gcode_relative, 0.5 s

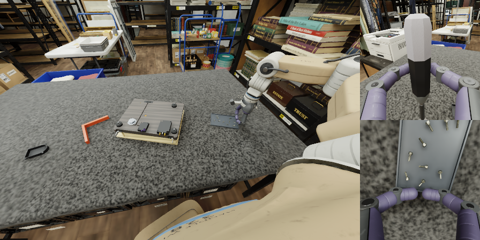R 347 -535 781, 5 6 -100, 83 -55 1, 6, tips 0 -11 130, 0 11 130. L 551 522 1047, 97 20 -11, 21 -98 0, 25, tips 0 21 145, 0 -21 146. Base. Head -29 46. Camera 104 -40 1257, 61 -34 -72, -49 -87 0

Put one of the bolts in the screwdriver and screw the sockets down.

T1 G91 G1 X2.4 Y1.0 Z-9.6 A0.0 B0.1 C-1.5 S5.7
T2 G91 G1 X-0.3 Y0.1 Z0.1 A0.0 B0.0 C0.0 S10.6
